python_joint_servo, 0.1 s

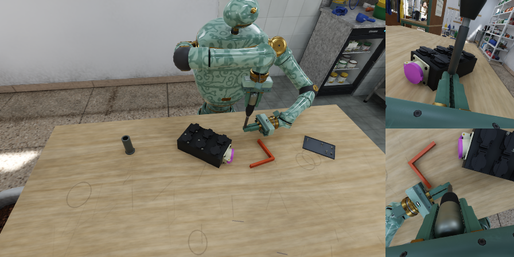R joints 125 11 -90 91 -110 115 51, 482 5 260, 5 -1 -100, -15 -99 0, 34. L joints 53 43 -62 106 144 -36 106, 482 13 102, 10 -99 -9, -100 -10 0, 4. Torso joints 211. Base. Camera 1116 -328 797, -69 8 -72, 12 99 1
right.servo_j([2.187, 0.191, -1.569, 1.588, -1.916, 2.002, 0.899])
right.gripper.move(0.034)
left.servo_j([0.919, 0.753, -1.078, 1.843, 2.514, -0.633, 1.849])
left.gripper.move(0.004)
torso.move(0.211)
base.move(0.000, 0.000, 0.000)

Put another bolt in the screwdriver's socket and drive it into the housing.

right.servo_j([2.176, 0.197, -1.568, 1.592, -1.915, 1.997, 0.909])
right.gripper.move(0.024)
left.servo_j([0.917, 0.753, -1.074, 1.848, 2.516, -0.628, 1.847])
